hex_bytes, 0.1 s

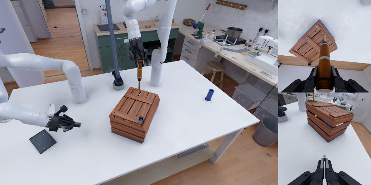R -337 674 510, 74 61 29, 46 -14 -88, 2. L 17 439 804, 23 87 -43, 88 1 48, 31. Camera 807, 2 64 77, 100 -3 0

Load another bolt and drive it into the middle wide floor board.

8E18238AF7D390E86BFAE800800800800800800FCC
